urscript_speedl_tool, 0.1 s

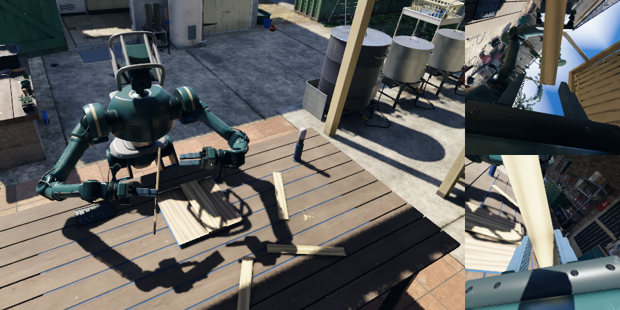R -232 867 877, 98 15 15, 21 -77 -60, 39. L -140 806 997, -99 0 -16, 8 -87 -49, 58. Base. Camera 1104, 4 61 79, 100 -6 0

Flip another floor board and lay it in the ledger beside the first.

speedl(in_tool([0.045, -0.003, 0.110, -0.33, 0.18, -0.37]), a=5) # right
rq_move(190) # right
speedl(in_tool([0.000, 0.000, 0.000, 0.00, 0.00, 0.00]), a=5) # left
rq_move(122) # left
set_base([0.000, 0.000, 0.00])
